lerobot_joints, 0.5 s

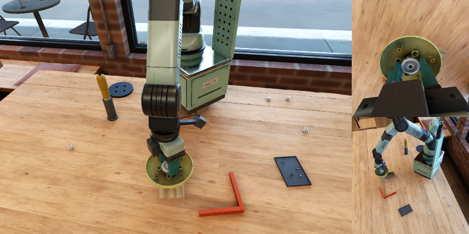R joints -50 43 -1 102 2 35 52, 321 345 153, 0 0 -100, -6 -100 0, 42. Camera 496 680 667, -39 -63 -67, -83 55 -4
{"j1.pos": -50.2, "j2.pos": 43.3, "j3.pos": -1.1, "j4.pos": 101.9, "j5.pos": 1.7, "j6.pos": 34.8, "j7.pos": 51.6, "grip.pos": 45}

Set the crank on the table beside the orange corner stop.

{"j1.pos": -56.3, "j2.pos": 43.6, "j3.pos": -6.9, "j4.pos": 101.0, "j5.pos": 8.3, "j6.pos": 35.8, "j7.pos": 70.0, "grip.pos": 37}
